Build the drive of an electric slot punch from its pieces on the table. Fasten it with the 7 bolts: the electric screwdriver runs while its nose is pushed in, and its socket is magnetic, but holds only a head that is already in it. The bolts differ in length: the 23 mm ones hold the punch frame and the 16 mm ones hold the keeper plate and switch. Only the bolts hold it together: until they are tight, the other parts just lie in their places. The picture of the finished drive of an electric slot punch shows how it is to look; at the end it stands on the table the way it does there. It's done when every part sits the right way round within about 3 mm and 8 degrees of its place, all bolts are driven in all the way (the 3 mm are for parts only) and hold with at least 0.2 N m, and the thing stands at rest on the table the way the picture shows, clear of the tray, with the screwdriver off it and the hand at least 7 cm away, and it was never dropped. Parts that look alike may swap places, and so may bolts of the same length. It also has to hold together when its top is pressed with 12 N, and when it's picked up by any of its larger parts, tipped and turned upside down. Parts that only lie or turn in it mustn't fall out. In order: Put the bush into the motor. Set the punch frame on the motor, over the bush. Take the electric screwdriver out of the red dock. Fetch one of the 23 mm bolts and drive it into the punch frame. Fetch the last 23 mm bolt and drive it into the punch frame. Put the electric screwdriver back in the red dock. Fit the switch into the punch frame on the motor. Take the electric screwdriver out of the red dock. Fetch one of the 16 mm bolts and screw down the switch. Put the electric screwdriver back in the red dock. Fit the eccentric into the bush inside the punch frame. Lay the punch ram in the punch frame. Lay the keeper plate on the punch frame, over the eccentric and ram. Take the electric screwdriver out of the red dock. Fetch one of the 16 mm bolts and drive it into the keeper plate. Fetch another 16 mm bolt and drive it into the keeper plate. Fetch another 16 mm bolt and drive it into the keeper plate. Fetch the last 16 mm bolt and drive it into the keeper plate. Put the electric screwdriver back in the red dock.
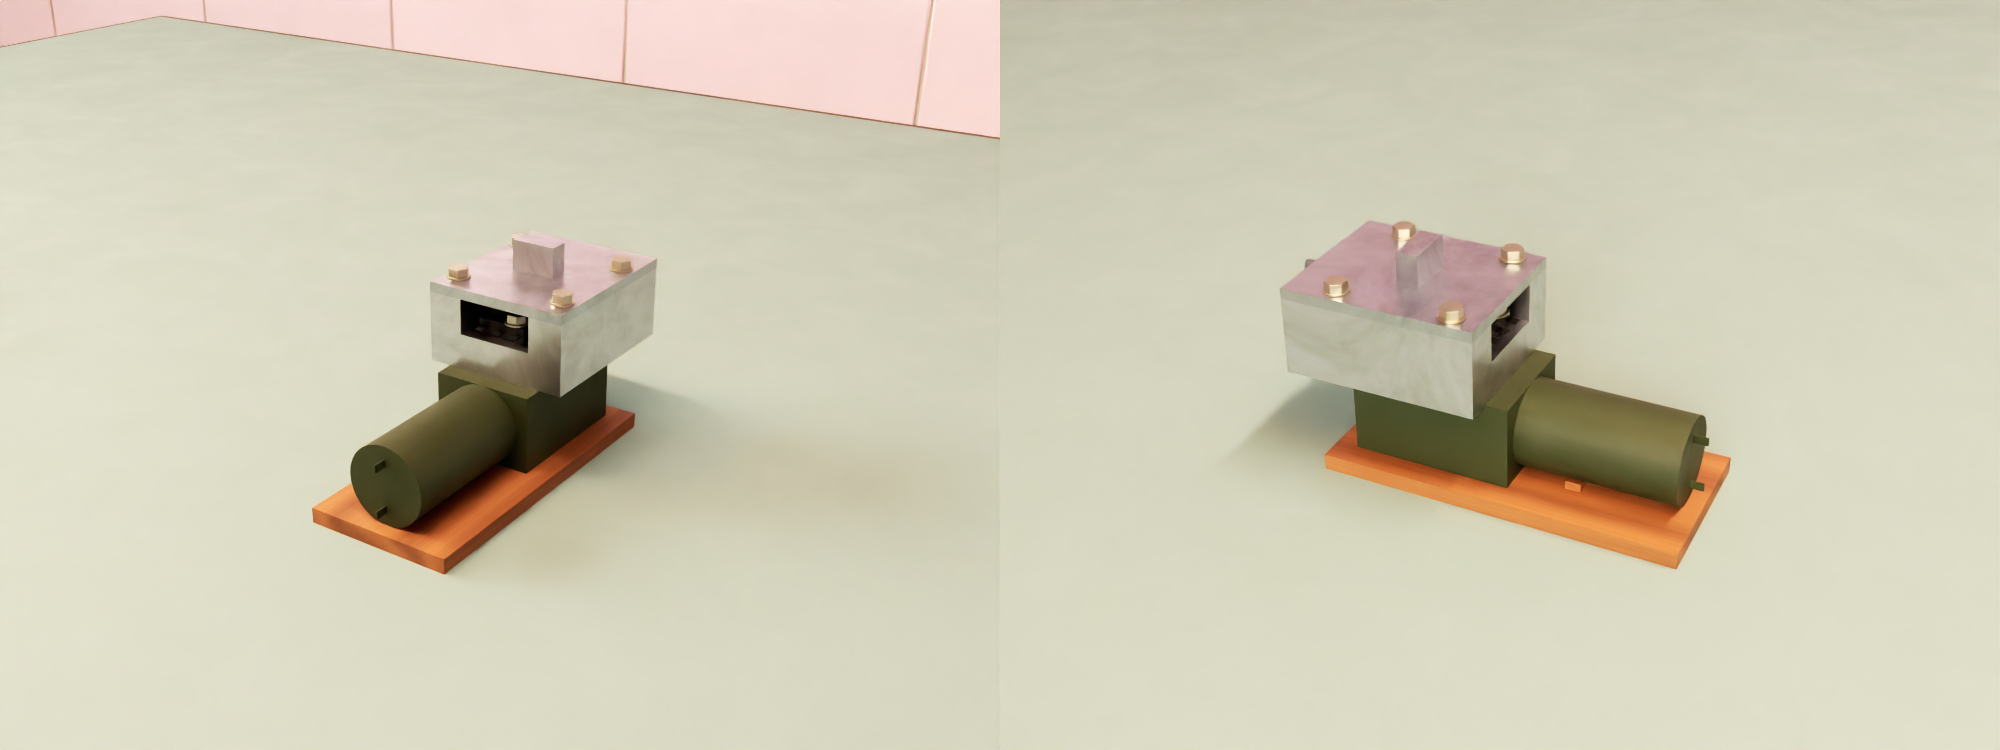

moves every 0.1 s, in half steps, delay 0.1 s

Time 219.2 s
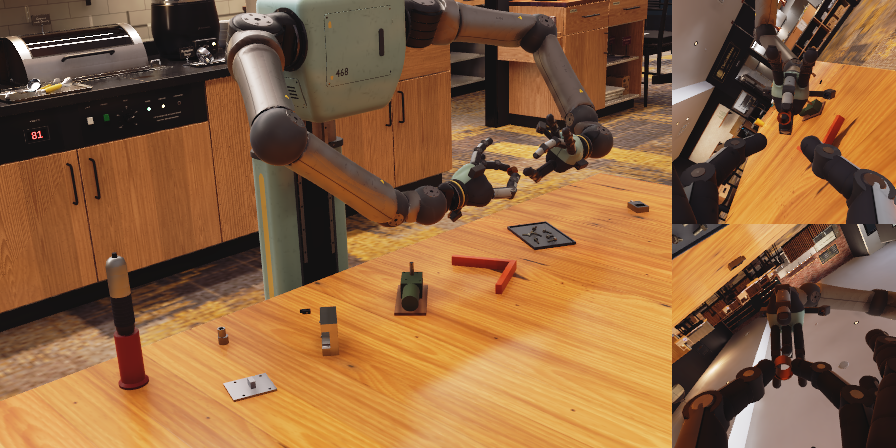C520 R580627680579493561445449566012t500484644i523578645m500513646r477577645e466585612 L597626694424500435467586538030t500524645i523398629m500477646r477398629e620571800

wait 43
Lt500504502i500502502m500496502r500502502
Lt500518504i500509507m500483504r500509507
Lt500535505i500518513m500464504r500518513
Lt500541500i500523514m500461500r500523514
Lt500536496i500520510m500467496r500520510
Lm500481495
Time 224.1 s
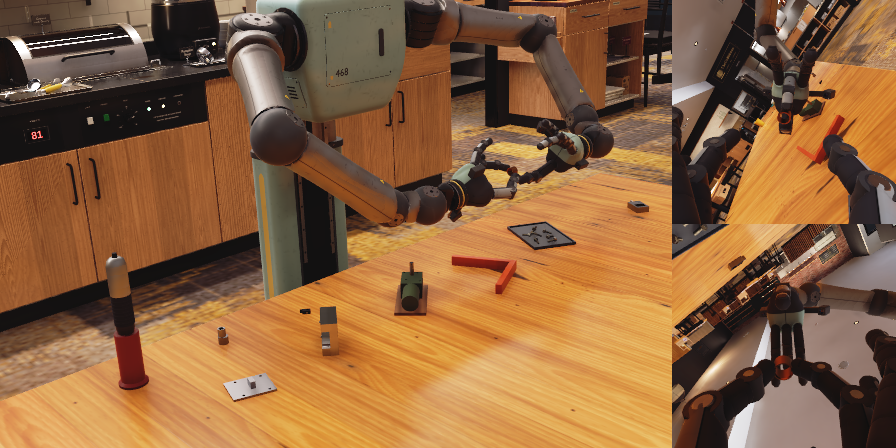C520 R580627680579493561445449566012t500484644i523578645m500513646r477577645e466585612 L597626695424500435467586538090t500553650i523414641m500445651r477414641e620571800

Lt500512496
hold
hold
hold
R491498495497500504500
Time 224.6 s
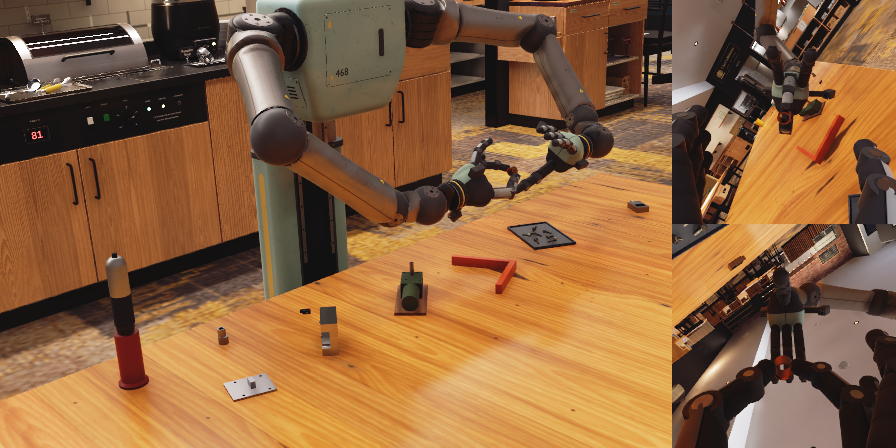C520 R580627680579493561445449566012t500484644i523578645m500513646r477577645e466585612 L597626695424500435467586538126t500574645i523426646m500426646r477426646e620571800

R485500487495500509500
R468504471488500521500
R448510456482500536500e442426472
R433508444475500545500
R427508436472500552500e427406482
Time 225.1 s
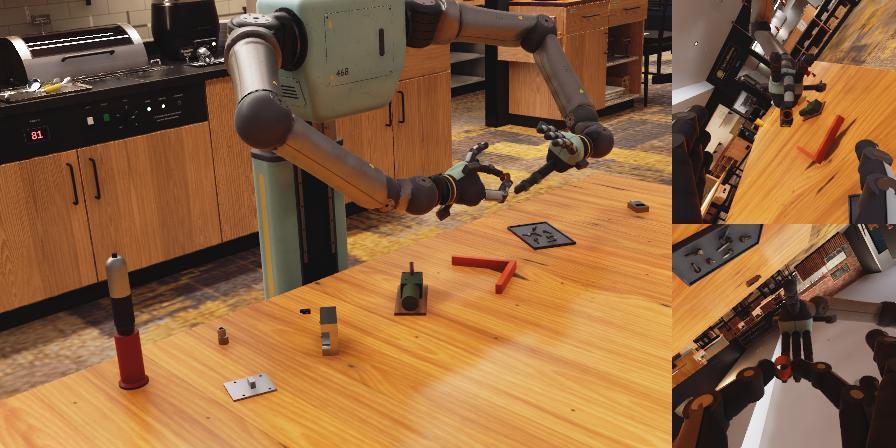C520 R574629674579512560454447571012t500484644i523578645m500513646r477577645e458575608 L597626694424500435467586538126t500575645i523426646m500426646r477426646e620571800

R426510434471500554500
R426514434470502557500
R429514432468504558500
R429512432467504556500e497434504
R428514430467506556500
